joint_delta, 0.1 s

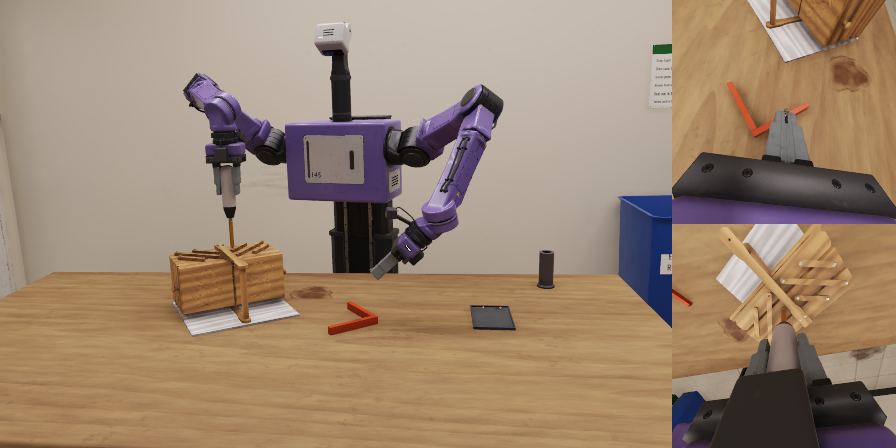R joints 140 31 50 98 -22 -93 61, 494 -146 1072, 1 0 -100, 26 -97 0, 36. L joints 137 49 3 104 25 -45 72, 486 265 878, 18 -71 -68, -97 -23 -1, 2. Torso joints 729. Base. Camera 1859 765 1324, -89 -39 -21, -40 92 -4

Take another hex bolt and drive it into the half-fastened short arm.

R496500499499501500498466 L420549628527559531448498 B500500500
